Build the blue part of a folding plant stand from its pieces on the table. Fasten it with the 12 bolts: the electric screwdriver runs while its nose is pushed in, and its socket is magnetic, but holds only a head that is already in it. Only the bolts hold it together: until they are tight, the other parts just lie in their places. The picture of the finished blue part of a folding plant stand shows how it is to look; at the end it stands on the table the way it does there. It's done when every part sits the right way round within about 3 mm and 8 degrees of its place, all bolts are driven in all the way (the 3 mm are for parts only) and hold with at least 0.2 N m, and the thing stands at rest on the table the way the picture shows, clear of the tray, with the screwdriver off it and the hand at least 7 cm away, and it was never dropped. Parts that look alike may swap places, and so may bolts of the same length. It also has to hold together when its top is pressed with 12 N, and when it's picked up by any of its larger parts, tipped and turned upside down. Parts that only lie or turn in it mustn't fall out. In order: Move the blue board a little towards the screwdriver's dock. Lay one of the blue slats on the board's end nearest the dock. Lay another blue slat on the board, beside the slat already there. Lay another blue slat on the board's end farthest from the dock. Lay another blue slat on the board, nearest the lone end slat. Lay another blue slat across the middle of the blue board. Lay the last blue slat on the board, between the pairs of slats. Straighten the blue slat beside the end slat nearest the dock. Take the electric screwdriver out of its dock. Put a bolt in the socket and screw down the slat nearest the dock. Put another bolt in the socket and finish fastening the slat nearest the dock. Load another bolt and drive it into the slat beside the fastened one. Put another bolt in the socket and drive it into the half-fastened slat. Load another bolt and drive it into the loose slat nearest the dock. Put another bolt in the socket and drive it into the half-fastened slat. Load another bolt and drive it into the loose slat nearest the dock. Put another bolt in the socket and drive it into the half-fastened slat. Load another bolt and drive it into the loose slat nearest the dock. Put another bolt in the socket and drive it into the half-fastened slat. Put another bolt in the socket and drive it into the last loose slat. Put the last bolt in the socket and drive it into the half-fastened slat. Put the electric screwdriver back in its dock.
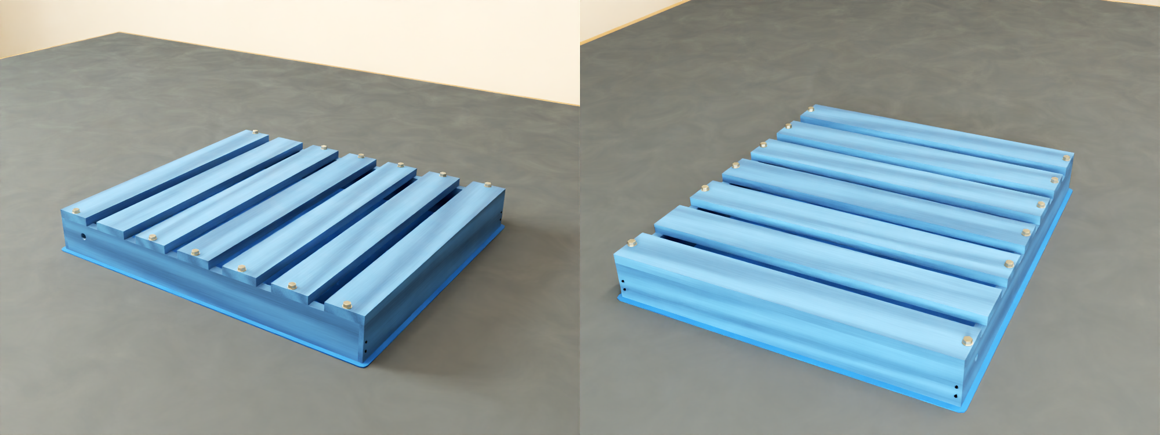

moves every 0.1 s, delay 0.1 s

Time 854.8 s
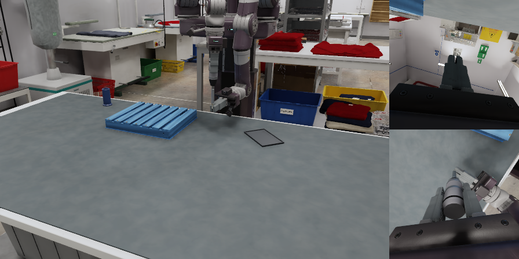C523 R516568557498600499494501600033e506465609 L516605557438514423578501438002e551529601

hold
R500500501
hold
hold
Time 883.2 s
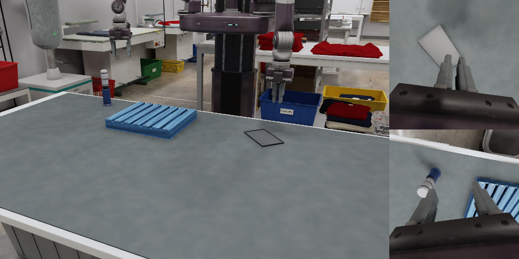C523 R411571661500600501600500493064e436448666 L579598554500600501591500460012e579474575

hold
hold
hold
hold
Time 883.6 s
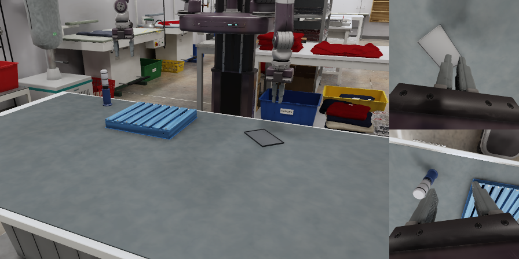C523 R412571661500600501600500493064e436448666 L579598554500600501591500460012e579474575

R501499501
hold
hold
hold
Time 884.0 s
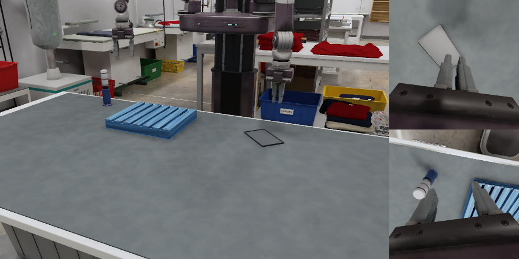C523 R413571661500600501600500493064e436448666 L579598554500600501591500460012e579474575

hold
hold
hold
hold
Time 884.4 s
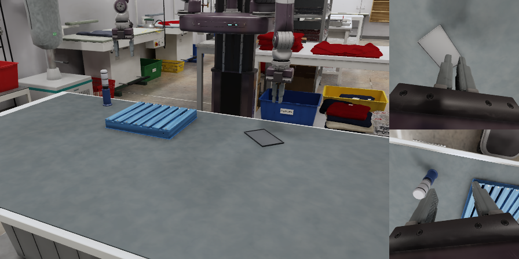C523 R413571661500600501600500493064e436448666 L579598554500600501591500460012e579474575

done
